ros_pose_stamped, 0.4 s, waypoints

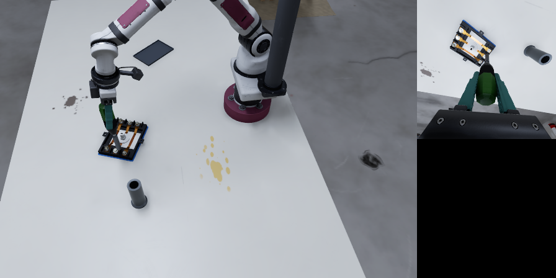R 458 160 937, 18 4 -98, -17 99 1, 34. Camera 275 837 1661, -10 -61 -78, -99 15 1
pose: {position: {x: 0.4580, y: 0.1604, z: 0.9370}, orientation: {x: -0.083, y: 0.992, z: 0.013, w: 0.092}}
gripper: {position: 0.0338}

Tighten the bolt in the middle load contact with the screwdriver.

pose: {position: {x: 0.4709, y: 0.1559, z: 0.9373}, orientation: {x: -0.083, y: 0.992, z: 0.012, w: 0.095}}
gripper: {position: 0.0000}
